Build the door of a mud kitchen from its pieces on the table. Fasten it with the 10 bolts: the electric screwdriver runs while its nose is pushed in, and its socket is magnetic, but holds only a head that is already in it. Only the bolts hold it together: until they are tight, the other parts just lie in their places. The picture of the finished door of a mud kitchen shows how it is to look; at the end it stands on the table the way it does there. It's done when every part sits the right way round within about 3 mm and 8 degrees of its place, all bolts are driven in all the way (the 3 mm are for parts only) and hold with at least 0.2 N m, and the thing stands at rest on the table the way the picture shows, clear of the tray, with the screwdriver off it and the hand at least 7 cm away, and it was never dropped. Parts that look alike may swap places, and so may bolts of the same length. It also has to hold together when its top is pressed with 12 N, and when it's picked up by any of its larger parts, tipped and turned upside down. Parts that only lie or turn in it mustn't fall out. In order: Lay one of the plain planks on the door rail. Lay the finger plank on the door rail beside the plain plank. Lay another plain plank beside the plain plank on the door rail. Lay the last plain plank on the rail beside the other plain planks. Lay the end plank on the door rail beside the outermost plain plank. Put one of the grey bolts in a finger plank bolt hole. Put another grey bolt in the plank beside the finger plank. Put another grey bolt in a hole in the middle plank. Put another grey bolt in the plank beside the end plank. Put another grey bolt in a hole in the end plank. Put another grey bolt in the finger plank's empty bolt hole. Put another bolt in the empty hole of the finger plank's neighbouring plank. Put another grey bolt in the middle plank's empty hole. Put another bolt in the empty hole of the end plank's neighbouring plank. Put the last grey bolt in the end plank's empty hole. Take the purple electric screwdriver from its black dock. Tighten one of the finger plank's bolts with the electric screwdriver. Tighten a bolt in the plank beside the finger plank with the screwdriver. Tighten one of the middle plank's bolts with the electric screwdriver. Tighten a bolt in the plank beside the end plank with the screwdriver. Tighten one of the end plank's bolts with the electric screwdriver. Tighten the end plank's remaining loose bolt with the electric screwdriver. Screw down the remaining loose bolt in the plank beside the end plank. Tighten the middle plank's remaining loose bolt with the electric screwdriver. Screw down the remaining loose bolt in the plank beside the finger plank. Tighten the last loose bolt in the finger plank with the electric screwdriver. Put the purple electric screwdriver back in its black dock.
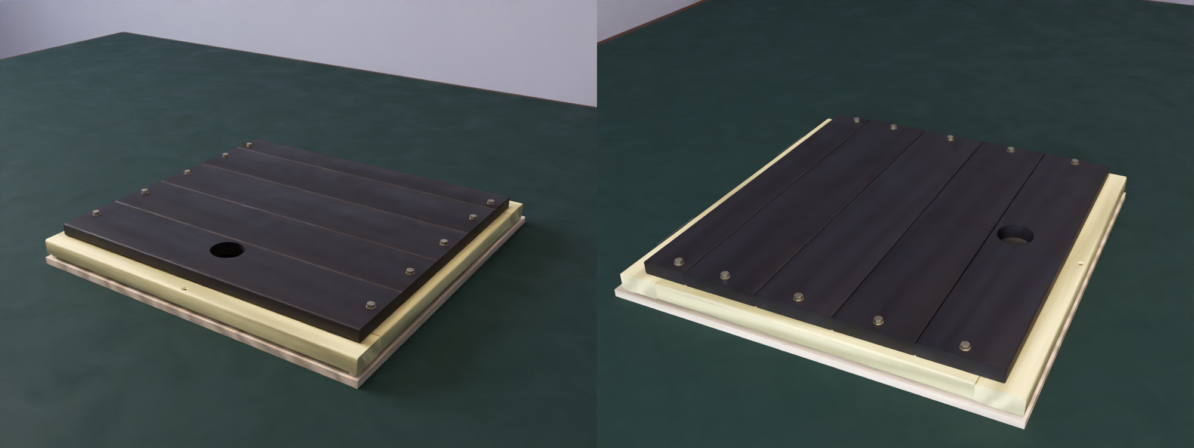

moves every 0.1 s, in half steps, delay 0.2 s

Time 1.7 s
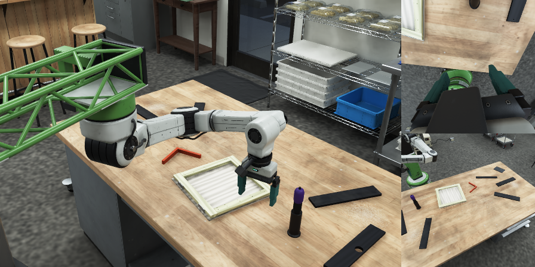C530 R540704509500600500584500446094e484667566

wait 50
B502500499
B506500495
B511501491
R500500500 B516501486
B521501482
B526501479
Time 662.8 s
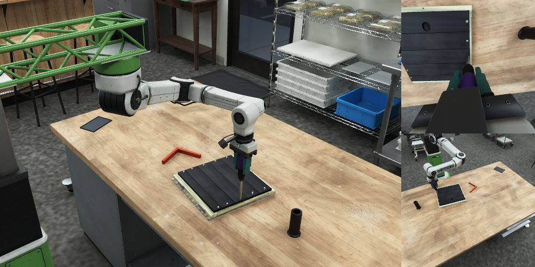C530 R535728581500600500564501423035e476670638

R496500501
R497500499
hold
hold
hold
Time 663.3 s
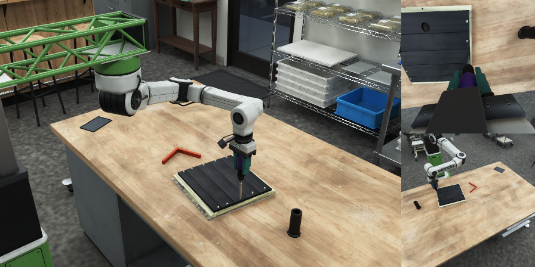C530 R534728581501600500563499423035e475670639

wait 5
R500502500
R500504500
R499508498
R499510498
R499510498
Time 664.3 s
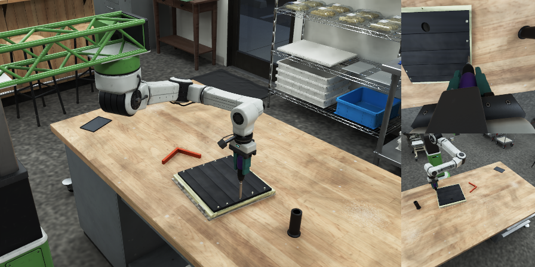C530 R534728581500600500563499423035e475670639

R500510500
hold
R500508500
hold
R500508500
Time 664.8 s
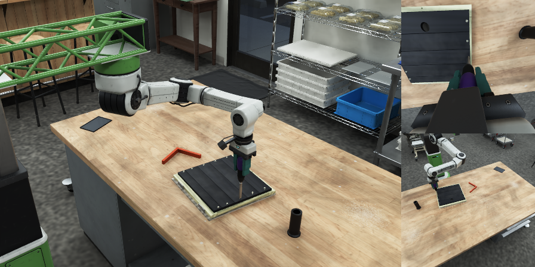C530 R534729581500600500563500423035e475671639

hold
R500508500
hold
hold
R497508499
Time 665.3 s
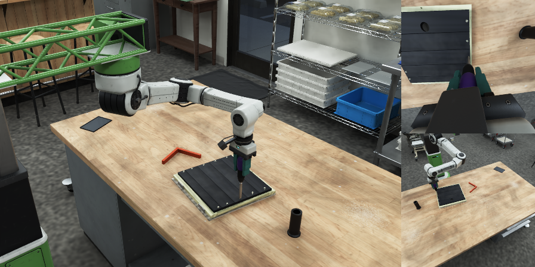C530 R534729581500600500563500423035e475671639

hold
Re500498500
R500508500
hold
hold
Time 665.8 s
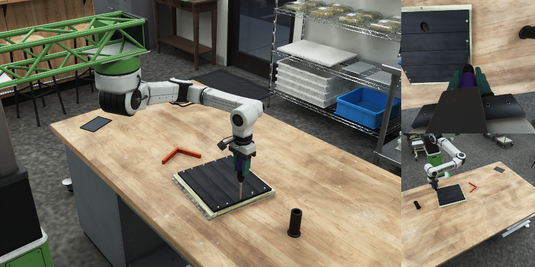C530 R534729581501600500563499423035e475671639

hold
R500508500
R500510500
hold
hold
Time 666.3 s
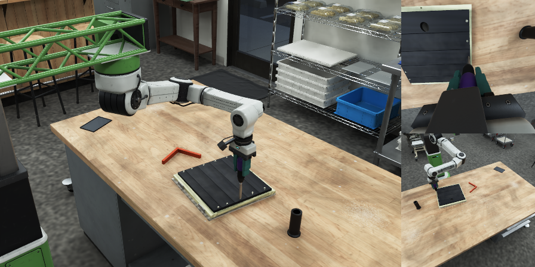C530 R534729581500600500563500423035e475670639

R498510501
hold
hold
hold
hold
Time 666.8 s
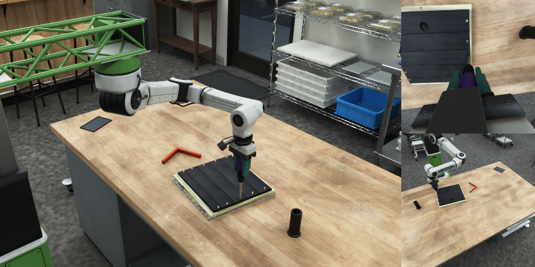C530 R534730581501600500563499423035e475671639

hold
R500510500
hold
hold
hold
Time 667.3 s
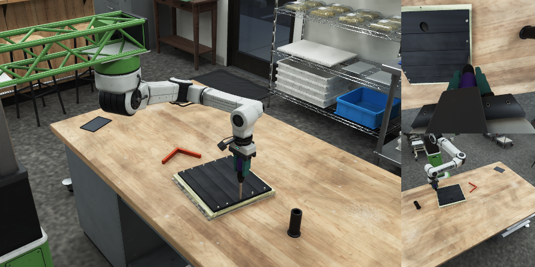C530 R534730581500600500563499423035e475671639

R498510501
hold
R500510500
hold
hold
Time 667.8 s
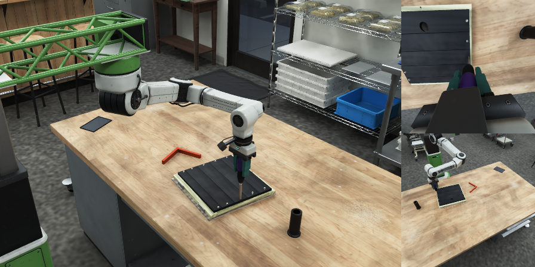C530 R534730581501600499563499423035e475671639

R499510498
hold
hold
hold
R500510500
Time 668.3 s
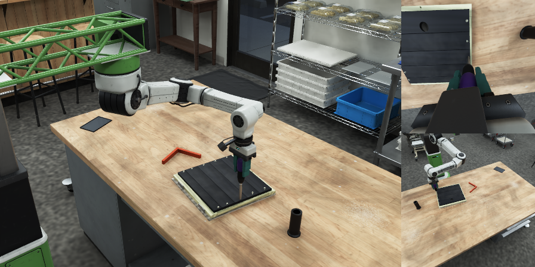C530 R534730581500600500563500423035e476671639

R500510500500502500500
hold
hold
hold
hold
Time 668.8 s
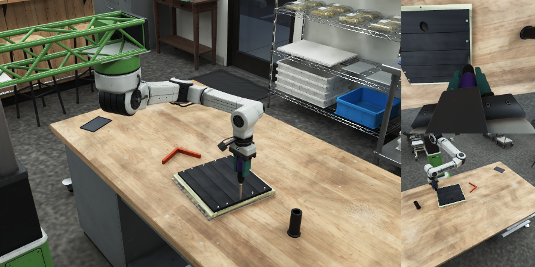C530 R534730581500600500564500423035e476671639

hold
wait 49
R500504500
R500488500
R503474503
R512470508
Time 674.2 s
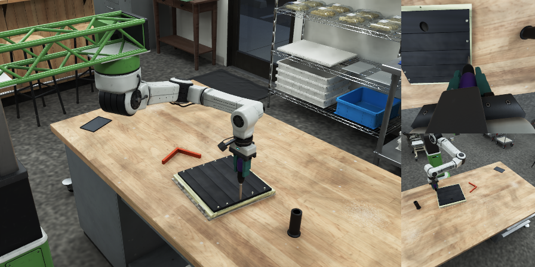C530 R535730581500600500564500423035e476670639

R527472516
R545484524e519480495
R553494527
R545498524
R532502518
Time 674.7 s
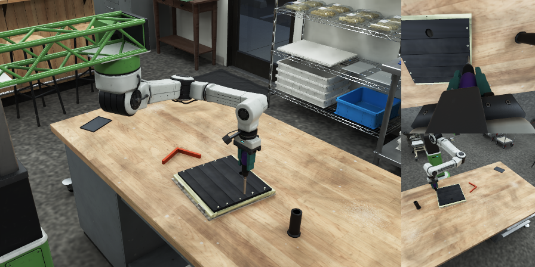C530 R540724584500600500564500423035e478667638

R517508511
R506510504
hold
hold
hold
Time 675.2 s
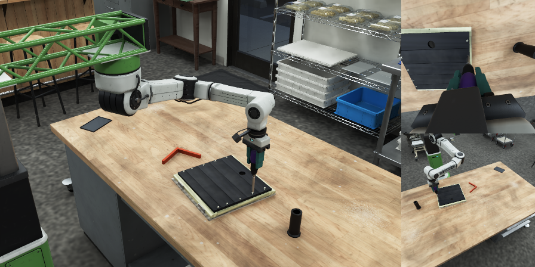C530 R547726588500600500563500423035e481667637

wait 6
R500500500
R500504500
R500506500
R500506500
hold
hold
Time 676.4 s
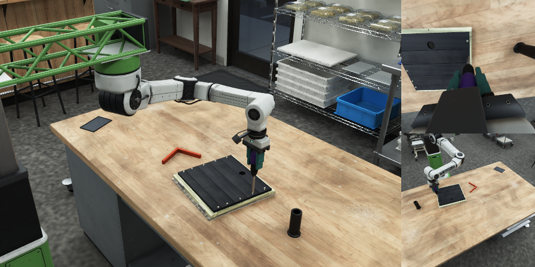C530 R547727588500600500564500423035e481668637

hold
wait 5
R497502499
R497500497
R497500497
hold
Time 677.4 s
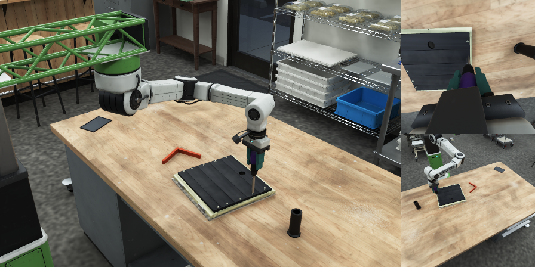C530 R547727588500600500564500423035e480668637

hold
R500500500
R501500502
R501500504
hold
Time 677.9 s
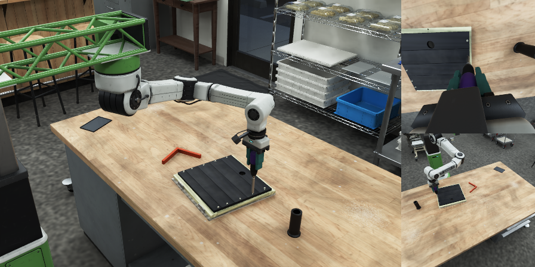C530 R547727588500600500563500423035e480668637

R497500503
R496500501
R496500500
R495500498
R497500497
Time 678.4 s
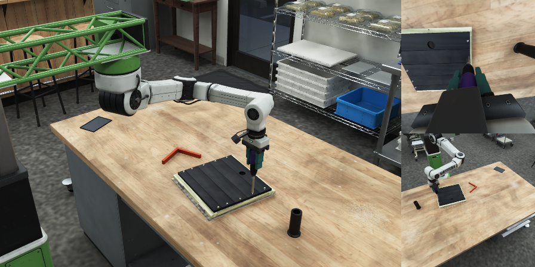C530 R547727588501600500564499423035e480668637

R499500496
R500500496
R501502497
hold
R501504502
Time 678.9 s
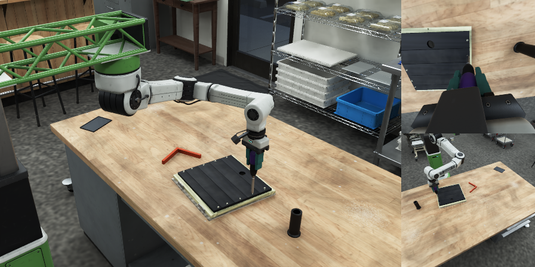C530 R547727588500600500564500423035e480668637

hold
hold
hold
hold
hold
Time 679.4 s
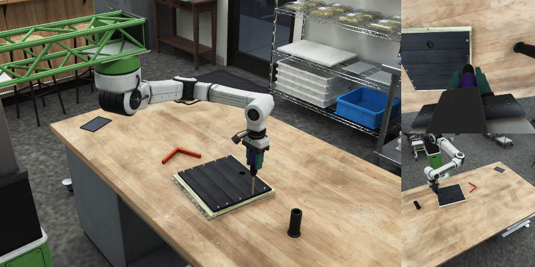C530 R547727588500600500564500423035e480668637

hold
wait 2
R501500502
R501500504
R499502503
Re501494502
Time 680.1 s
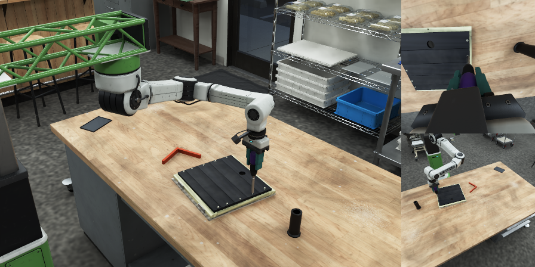C530 R547727588500600500563500423035e480668637

R497502499
R497502499
R499502496
R500502496
R505502496
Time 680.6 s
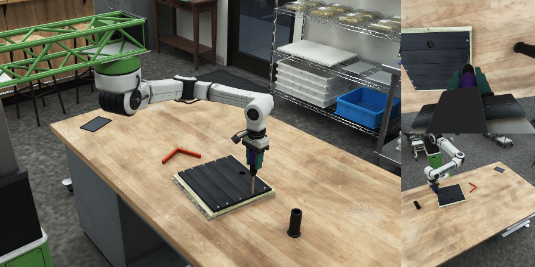C530 R547727588501600500564500423035e480667637

R506504498
R504502500
R503502503
R500502506
hold
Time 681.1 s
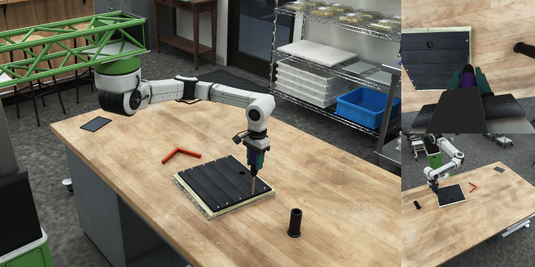C530 R547727588500600500563500423035e481667636

R497502503
R496502500
R497504499
R499504496
hold
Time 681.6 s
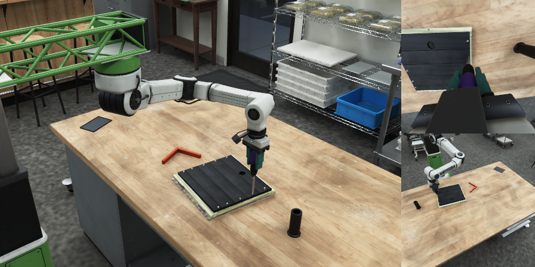C530 R547727588500600500564500423035e480667637

R499504498
hold
hold
hold
hold
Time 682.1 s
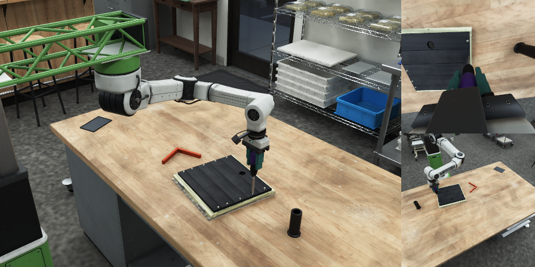C530 R547727588501600500564500423035e480667637

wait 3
R500504500
R500506500
R499510498
R499512498
R499512498
hold
hold
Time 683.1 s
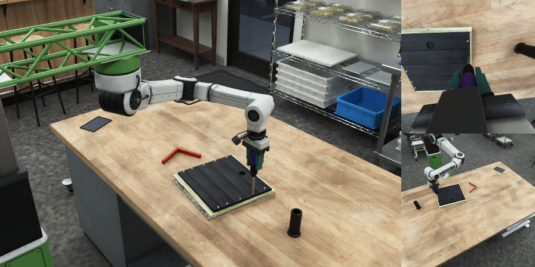C530 R547728588501600500564500423035e480668637

hold
hold
R500508500
hold
hold
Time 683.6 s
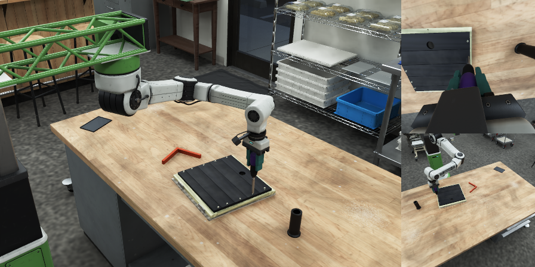C530 R547729588500600500564500423035e480668637

R499508498
hold
hold
hold
hold
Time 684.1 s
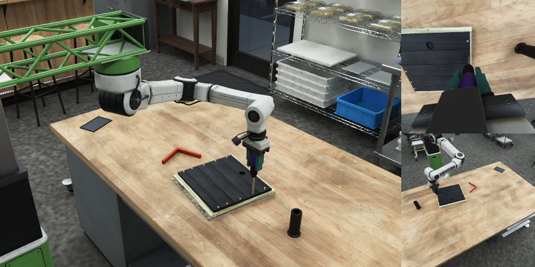C530 R547729588500600500564500423035e480668637

hold
hold
R500508500
R499508498
hold
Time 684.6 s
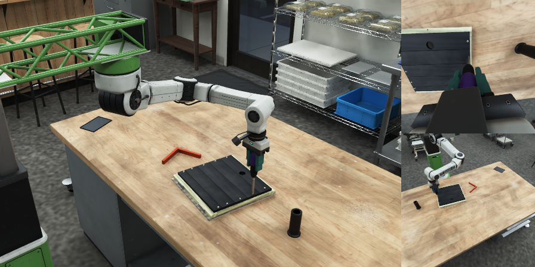C530 R547729588500600500564500423035e480668637

hold
hold
R499508498
R499508498
hold
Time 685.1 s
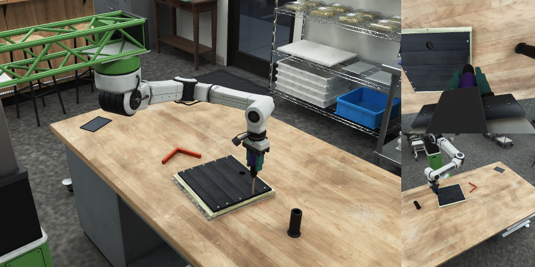C530 R547729588500600500564500423035e480669637

hold
hold
hold
hold
R500508500
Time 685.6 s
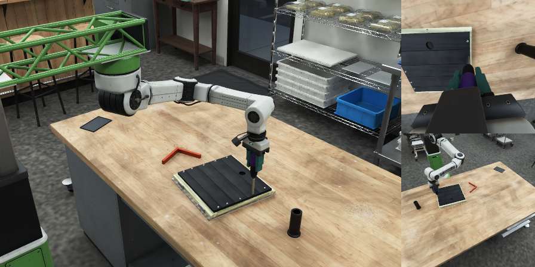C530 R547730588500600500564500423035e480669637

hold
hold
hold
hold
hold
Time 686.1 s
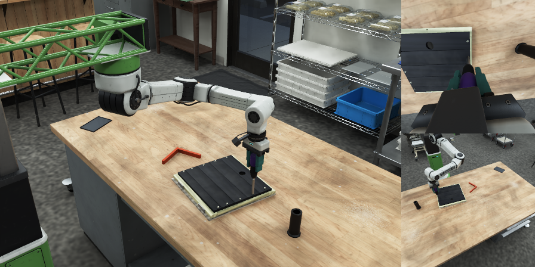C530 R547730588500600500564500423035e480669636

R500508500
R498508501
hold
hold
hold
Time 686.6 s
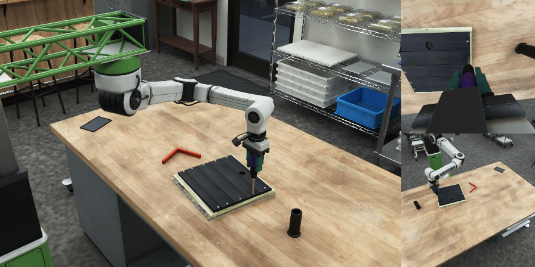C530 R547730588501600500563500423035e480669637

hold
R500508500
hold
hold
hold
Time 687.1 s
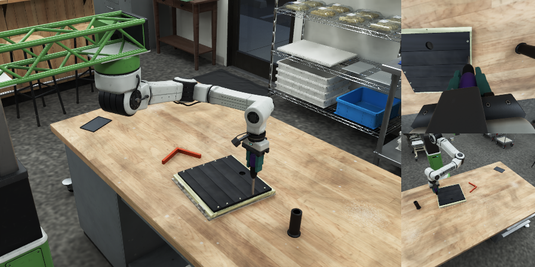C530 R547730588501600500564500423035e480669637

hold
R497508499
hold
hold
hold
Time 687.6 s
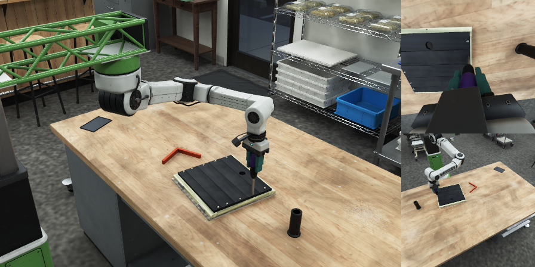C530 R547730588501600500564500423035e480669637

hold
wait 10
R500500500
R500486500
R505474502
R516470509
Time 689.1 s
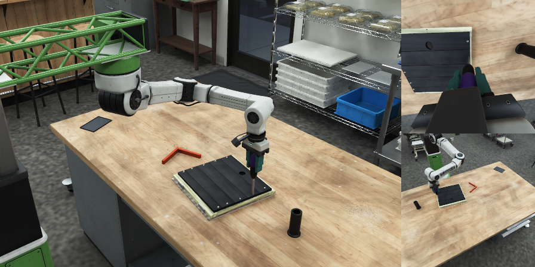C530 R547730588501600500564500423035e480669637

R532474518e519476495
R548488527
R552496530
R541500525
R528502517
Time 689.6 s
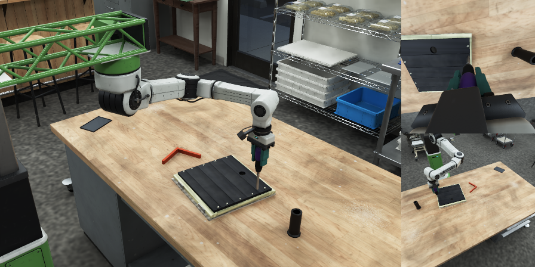C530 R553725592500600500564500423035e484665636

R514506510
R505508502
hold
R500498500
hold
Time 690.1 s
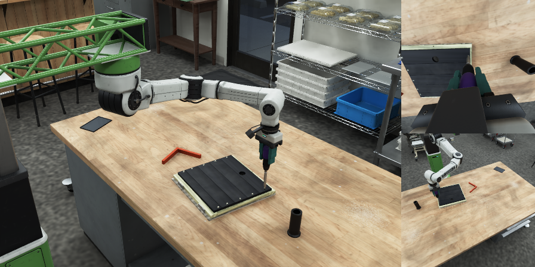C530 R560727596500600500563500423035e487665633

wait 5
R500502500
R500506500
R499506498
R499504498
hold
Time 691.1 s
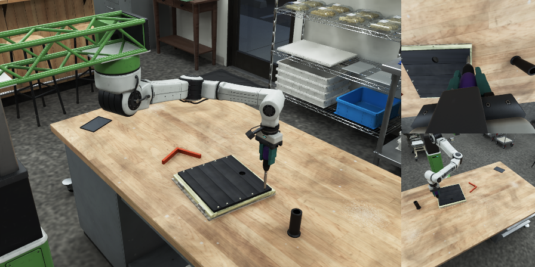C530 R560727596500600500564500423035e487666633

hold
hold
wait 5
R501502497
R500502496
R500502496
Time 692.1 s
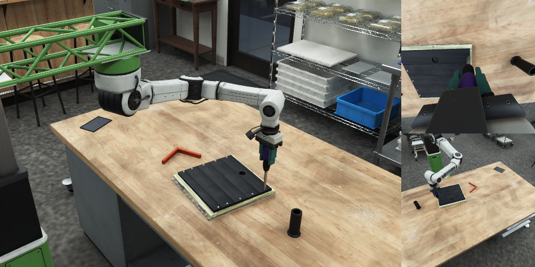C530 R560727596500600500564500423035e487666633

R502500499500500500500
hold
R501500502
R499500503
R497500503
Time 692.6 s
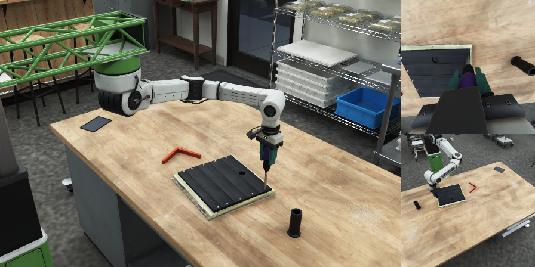C530 R561727596499600500564501423035e487666633

R496500501
R497500499
R499500496e504492500
R500500496
R500498496
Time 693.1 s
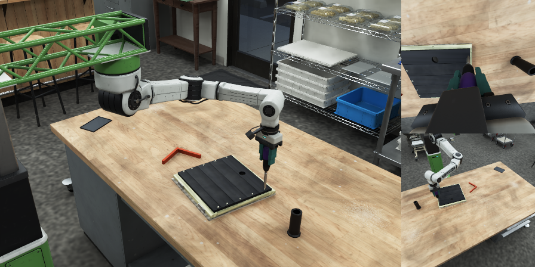C530 R560727596500600500564500423035e486666633

R503496497
R504496499
R504496500
R501496502
R498498501
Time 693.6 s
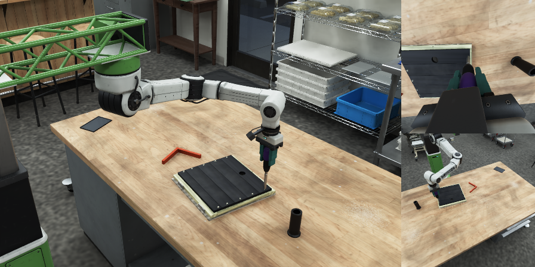C530 R561728595499600501564501423035e488665633

hold
hold
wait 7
R500500500
R498504501
R498506501
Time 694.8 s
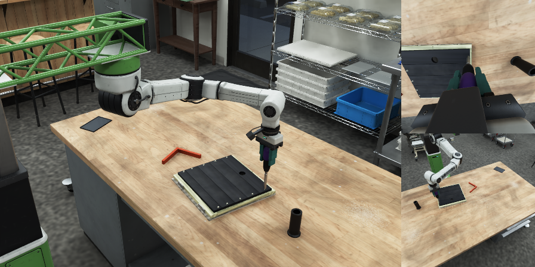C530 R560728596500600500564500423035e487665633

R500510500
R500512500
hold
R501508502
R501508502
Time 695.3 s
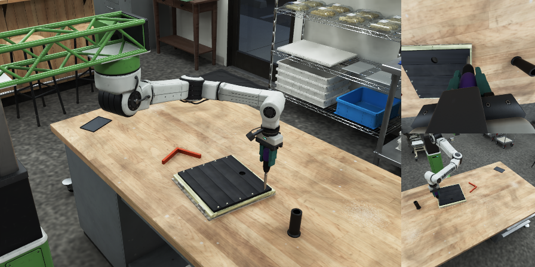C530 R560729596500600500564500423035e487666633

R500508500
hold
R498508501
hold
hold
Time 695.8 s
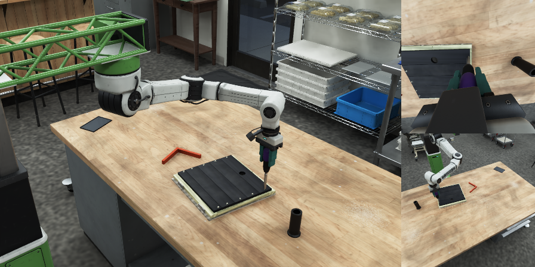C530 R560729596500600500564500423035e487666633

R500508500
hold
hold
hold
R500508500
